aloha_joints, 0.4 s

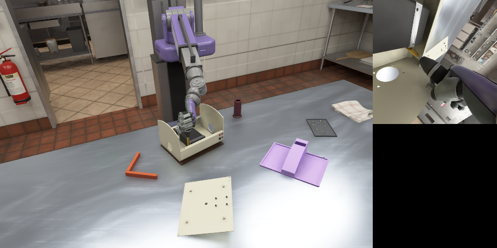R joints 11 73 132 -79 -30 -5, 756 -274 160, 17 -96 -23, 94 23 -26, 0, tips 37 65 102, 19 31 75, 6 29 74, -8 26 68, -21 28 64. Torso joints 692. Base. Camera 1576 -480 711, -81 26 -53, 34 94 -6
[0.191, 1.271, 0.132, -1.376, -0.522, -0.089, 0.00, 0.037, 0.065, 0.102, 0.019, 0.031, 0.075, 0.006, 0.029, 0.074, -0.008, 0.026, 0.068, -0.021, 0.028, 0.064, 0.692, 0.000, 0.000, 0.000]

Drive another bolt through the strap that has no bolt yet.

[0.189, 1.267, 0.132, -1.396, -0.525, -0.069, 0.00, 0.034, 0.074, 0.097, 0.020, 0.031, 0.052, 0.005, 0.028, 0.073, -0.007, 0.028, 0.056, -0.017, 0.030, 0.060, 0.692, 0.000, 0.000, 0.000]
